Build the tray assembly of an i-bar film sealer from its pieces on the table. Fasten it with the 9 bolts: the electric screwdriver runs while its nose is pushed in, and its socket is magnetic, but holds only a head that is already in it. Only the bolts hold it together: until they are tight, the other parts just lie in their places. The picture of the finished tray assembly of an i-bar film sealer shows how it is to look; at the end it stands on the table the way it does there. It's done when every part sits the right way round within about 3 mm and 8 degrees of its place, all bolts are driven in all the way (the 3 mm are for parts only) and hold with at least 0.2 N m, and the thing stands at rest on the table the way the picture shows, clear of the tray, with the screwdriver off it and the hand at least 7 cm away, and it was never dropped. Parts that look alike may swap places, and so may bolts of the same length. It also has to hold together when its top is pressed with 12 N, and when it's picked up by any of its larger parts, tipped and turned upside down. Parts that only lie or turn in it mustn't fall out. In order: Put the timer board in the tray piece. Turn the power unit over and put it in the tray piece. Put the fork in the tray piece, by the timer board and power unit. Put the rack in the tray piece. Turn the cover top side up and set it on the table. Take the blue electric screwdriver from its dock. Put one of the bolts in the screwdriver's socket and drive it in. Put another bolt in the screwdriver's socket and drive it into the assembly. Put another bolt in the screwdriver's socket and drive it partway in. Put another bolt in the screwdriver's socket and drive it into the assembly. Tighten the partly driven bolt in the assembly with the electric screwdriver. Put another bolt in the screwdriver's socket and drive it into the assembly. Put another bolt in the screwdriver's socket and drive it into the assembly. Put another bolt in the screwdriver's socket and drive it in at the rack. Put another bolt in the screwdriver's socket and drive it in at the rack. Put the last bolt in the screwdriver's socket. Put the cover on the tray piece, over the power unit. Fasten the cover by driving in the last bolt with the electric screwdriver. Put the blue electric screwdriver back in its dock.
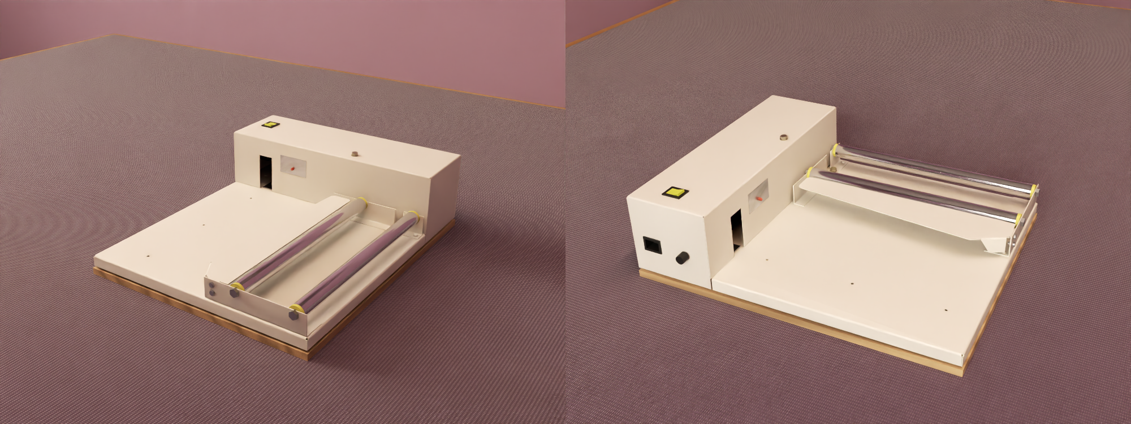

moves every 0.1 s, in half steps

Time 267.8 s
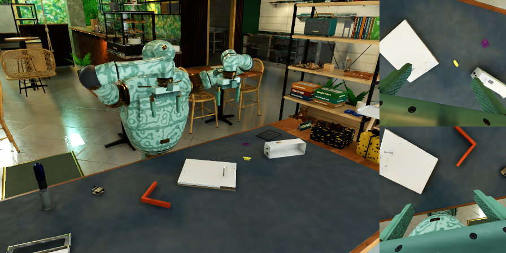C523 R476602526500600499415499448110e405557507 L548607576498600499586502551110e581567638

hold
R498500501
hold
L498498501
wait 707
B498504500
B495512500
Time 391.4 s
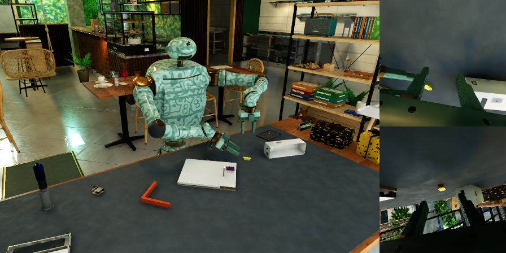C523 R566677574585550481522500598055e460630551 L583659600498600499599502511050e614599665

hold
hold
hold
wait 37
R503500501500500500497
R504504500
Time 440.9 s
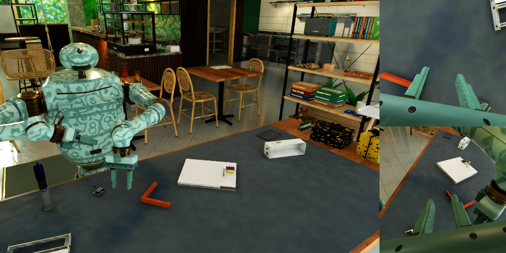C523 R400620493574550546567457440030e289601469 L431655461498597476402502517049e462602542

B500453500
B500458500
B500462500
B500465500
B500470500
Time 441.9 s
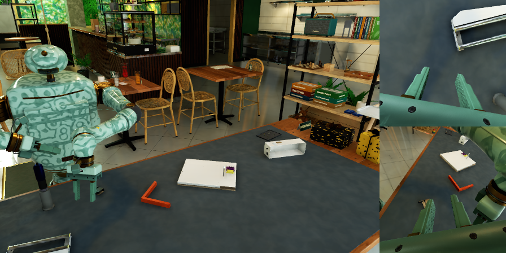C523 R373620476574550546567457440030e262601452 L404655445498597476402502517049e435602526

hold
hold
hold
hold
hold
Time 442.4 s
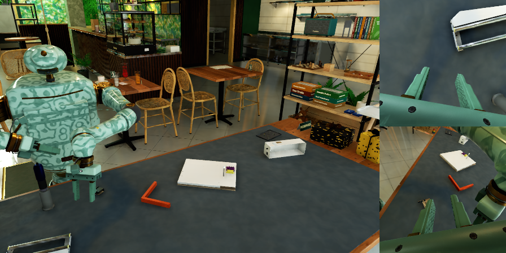C523 R373620476574550546567457440030e262601452 L404655445498597476402502517049e435602526

hold
hold
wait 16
R498500501 L499500503500500500505
R492504497497500504500 L496502511504502498500
R485508492494500510500 L496504524507502497506
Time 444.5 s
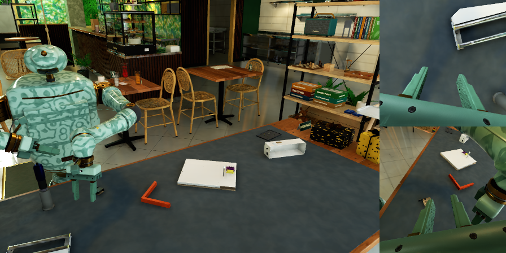C523 R372621475573552545568457440030e261601452 L404656446499597478402503518060e435602526

R473516484489500519500 L491506542515504495500
R462524476483500526500 L488510559523506491504
R449530467478500533500 L482516573529510491500
R442536461476500538500 L478516584532512489500
R438538459473500542500 L475518592537512489500
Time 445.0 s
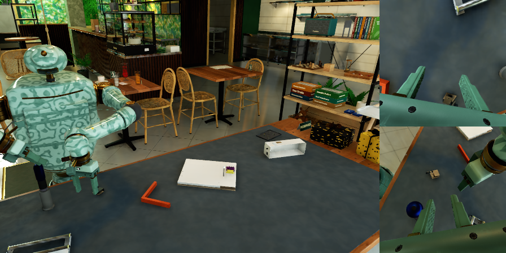C523 R360628467555576533578467447030e259595453 L400660464506600500404506527064e436599526

R435538456472500544500 L474518594539510488500
R433538457472500544500e503466501 L476516594540510490500
R433536457472500542500 L474516590538512491500
R433536457472498542500 L478520584534510493500
R436534460475500541500 L484522572529508495500
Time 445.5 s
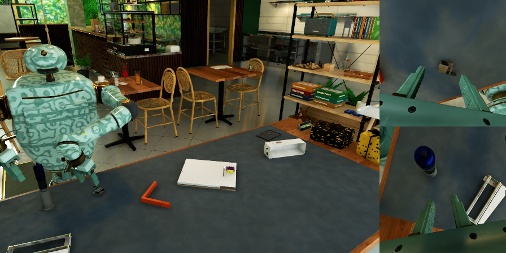C523 R343638456521597512587487452030e259587453 L394665488516594530407504537064e433597524

R442528463478500537500 L491522555522506496500
R453518471482500531500 L497522539514502498500
R466512481486500522500 L500518522
R481508487491500513500 L499514512503500501500
R491504495 L500508504
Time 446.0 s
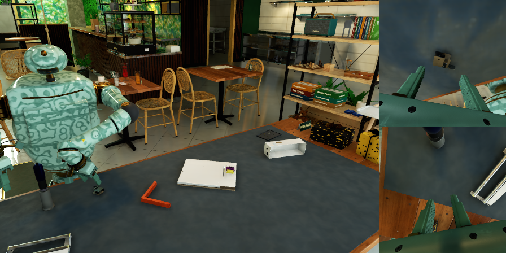C523 R334643450501600499588499453030e261585453 L393671495518591538408501539064e433599524

R496500500499500503500
R499498503
hold
hold
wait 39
L499500503500500500503
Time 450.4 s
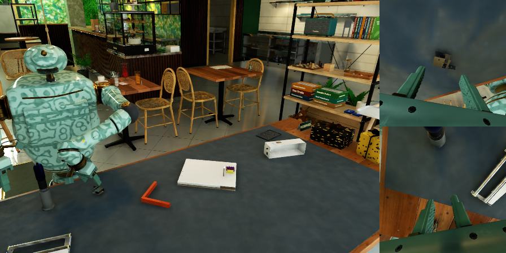C523 R334643450500600499588499453030e261585453 L393671495518591538408501539065e433600524

L499504503
L502508504500500500491
L505516506e503504501
L507524510500502500495
L509532514
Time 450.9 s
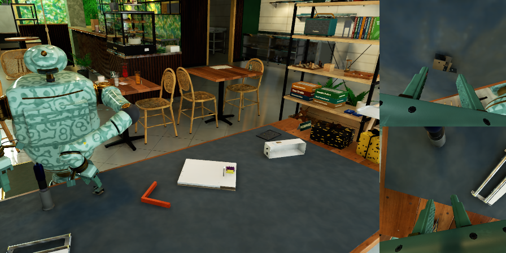C523 R334643450500600499588499453030e261585453 L394675496518591538408501540053e434601525

L509534514499500498497
L509534514499500498500
L509530514
L505522511
L502516508
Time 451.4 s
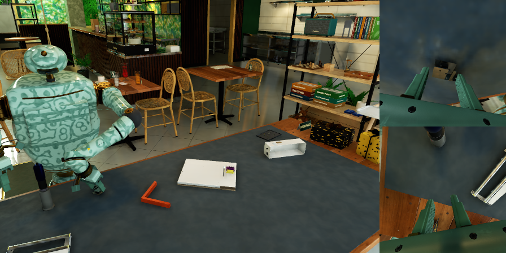C523 R334643450500600499588499453030e261585453 L396683499519591538408502540050e436607527

L501510506
L502506504
hold
hold
L499500503498500501460
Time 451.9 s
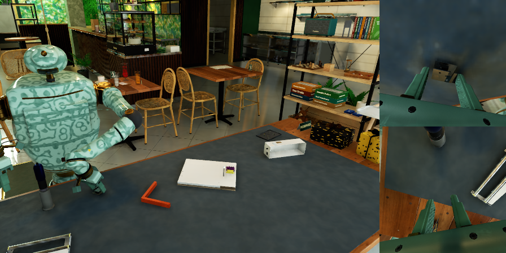C523 R334643450500600499588499453030e261585453 L396684500519591538408502540049e436608527

L499500503498500501460
L498498501500500500463
L500498500
hold
L501496502
